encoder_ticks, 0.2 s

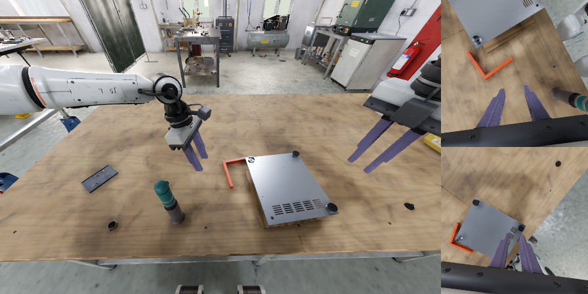R joints 113 71 -90 115 -73 107 -73, 369 -331 267, 0 0 -100, -87 -50 0, 24. L joints 104 28 -109 92 -68 68 -48, 476 67 136, -5 -23 -97, -97 25 -1, 46. Torso joints 322. Base. Head 0 45. Camera 151 0 533, 71 0 -71, 0 -100 0
3336,2853,1029,3361,1220,3261,1222,24,3228,2372,811,3093,1272,2819,1507,46,322,0,0,2048,2048,2561

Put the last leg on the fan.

3334,2854,1028,3364,1217,3259,1223,24,3239,2477,786,3184,1259,2804,1486,47,324,0,0,2048,2048,2561
